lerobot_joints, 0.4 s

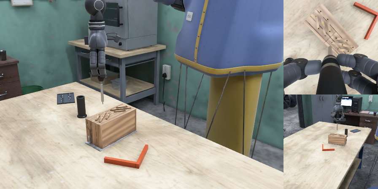R joints 109 14 -103 108 -73 14 116, 662 99 271, 0 6 -100, 37 93 6, 18, tips 0 -24 159, 15 18 160, -15 14 160. Torso joints 699. Base. Camera 939 1100 593, -39 -85 -37, -91 41 0
{"j1.pos": 108.8, "j2.pos": 14.4, "j3.pos": -102.9, "j4.pos": 108.4, "j5.pos": -73.2, "j6.pos": 14.1, "j7.pos": 116.3, "grip.pos": 12, "thumb_x.pos": 0.0, "thumb_y.pos": -24.5, "thumb_z.pos": 158.8, "index_x.pos": 15.2, "index_y.pos": 18.3, "index_z.pos": 160.0, "middle_x.pos": -15.2, "middle_y.pos": 14.2, "middle_z.pos": 160.1, "t1.pos": 698.7, "forward.pos": 0.0, "left.pos": 0.0, "turn_left.pos": 0.0}

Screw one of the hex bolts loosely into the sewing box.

{"j1.pos": 111.2, "j2.pos": 10.8, "j3.pos": -106.8, "j4.pos": 107.2, "j5.pos": -70.7, "j6.pos": 15.3, "j7.pos": 118.2, "grip.pos": 2, "thumb_x.pos": 0.0, "thumb_y.pos": -11.9, "thumb_z.pos": 153.1, "index_x.pos": 15.2, "index_y.pos": 4.5, "index_z.pos": 152.1, "middle_x.pos": -15.2, "middle_y.pos": 3.4, "middle_z.pos": 153.7, "t1.pos": 698.4, "forward.pos": -0.1, "left.pos": 0.1, "turn_left.pos": 0.0}
